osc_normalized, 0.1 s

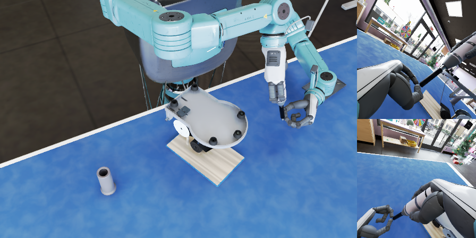R 478 79 262, 8 32 -94, 71 -68 -17, 27, tips 8 28 124, 24 69 125, 6 71 125. L 483 123 118, -22 -96 -15, -97 23 -1, 0, tips 17 -39 106, 19 -56 108, 7 -45 63. Base. Camera 963 -477 980, -56 28 -78, 44 90 0

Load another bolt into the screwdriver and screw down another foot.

[0.000, 0.000, 0.000, 0.000, 0.000, 0.000, 0.75, 0.000, 0.000, 0.000, 0.000, 0.000, 0.000, 0.000, 0.000, 0.000, 0.007, 0.032, -0.011, 0.000, 0.000, 0.000, 0.96, 0.006, 0.017, 0.000, 0.000, -0.023, -0.001, 0.000, 0.006, 0.016, 0.000, 0.000, 0.000]
